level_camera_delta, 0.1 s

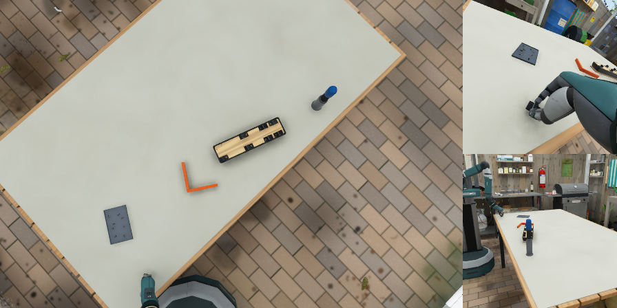R -343 1360 -374, -28 96 0, 2 0 100, 6, tips 15 31 124, 16 59 125, 7 45 63. Base. Camera 1386, 1 99 11, 100 -1 0

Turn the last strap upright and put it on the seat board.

R501488500500500500494t501511497i502491497m500500500 B500500500
